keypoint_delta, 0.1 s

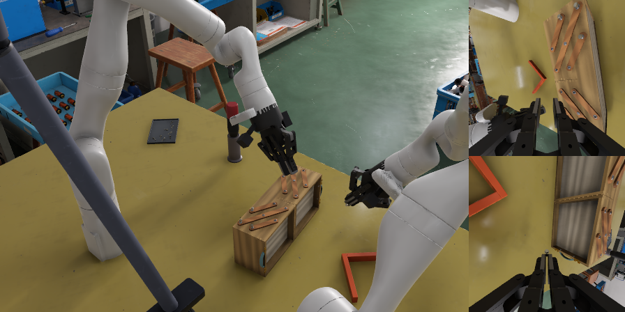R 266 830 925, -52 80 30, -69 -60 41, 3. L 98 727 938, 38 79 -47, -51 61 60, 20. Camera 945, -2 60 80, 100 4 0

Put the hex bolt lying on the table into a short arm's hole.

R497497492491496496491489506 L509492482503505517495509507
